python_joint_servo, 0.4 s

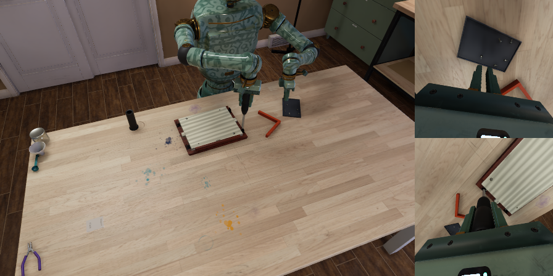R joints 112 18 -88 68 -125 120 40, 616 -112 203, 0 0 -100, -51 -86 0, 33. L joints 69 39 -57 113 112 -135 1, 504 189 65, 11 3 -99, 93 -35 9, 11. Torso joints 212. Base. Camera 1466 -570 1030, -64 20 -74, 32 95 -1
right.servo_j([1.961, 0.319, -1.542, 1.183, -2.181, 2.087, 0.696])
right.gripper.move(0.033)
left.servo_j([1.212, 0.673, -1.002, 1.965, 1.952, -2.361, 0.018])
left.gripper.move(0.011)
torso.move(0.212)
base.move(0.000, 0.000, 0.000)

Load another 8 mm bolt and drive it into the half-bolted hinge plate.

right.servo_j([1.963, 0.319, -1.542, 1.183, -2.180, 2.089, 0.696])
right.gripper.move(0.000)
left.servo_j([1.224, 0.709, -0.998, 1.880, 2.047, -2.325, 0.050])
